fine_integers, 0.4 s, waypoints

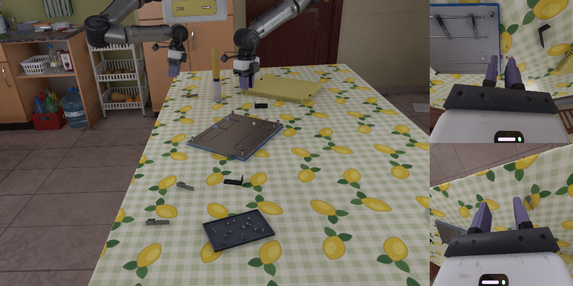R 311 -88 138, 11 -21 -97, -99 5 -12, 44. L 515 228 138, 1 -1 -100, -73 68 -1, 18. Base. Camera 1802 193 571, -88 -7 -47, -5 100 -6
31149,-8756,13788,20926,-22222,3587,4352,51515,22796,13763,-12471,28753,-169,1753,0,0,0

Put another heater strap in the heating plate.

24149,-784,6707,24720,-15821,4380,4352,48014,26876,16323,-11496,29219,-86,1753,4,0,-1
